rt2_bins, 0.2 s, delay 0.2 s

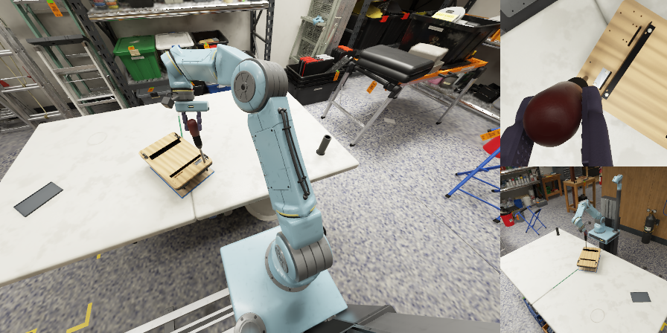R 536 204 296, -46 15 -87, 29 96 1, 34. Base. Camera 11 159 675, 59 -21 -78, -34 -94 0

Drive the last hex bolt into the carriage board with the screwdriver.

0 128 128 128 128 128 128 164 128 128 128
